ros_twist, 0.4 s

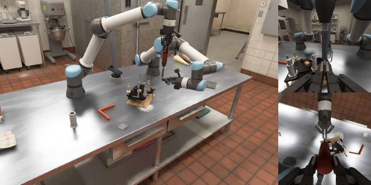R 524 83 428, -3 -1 -100, 26 -97 0, 36. L 542 87 192, -96 -25 -13, -25 97 0, 4. Camera 1461 -911 775, -68 56 -46, 62 79 4

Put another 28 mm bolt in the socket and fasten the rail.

right_twist: {linear: {x: 0.000, y: 0.000, z: 0.000}, angular: {x: 0.00, y: 0.00, z: 0.00}}
right_gripper: {position: 0.000}
left_twist: {linear: {x: -0.001, y: 0.000, z: -0.001}, angular: {x: 0.00, y: 0.00, z: 0.00}}
left_gripper: {position: 0.018}
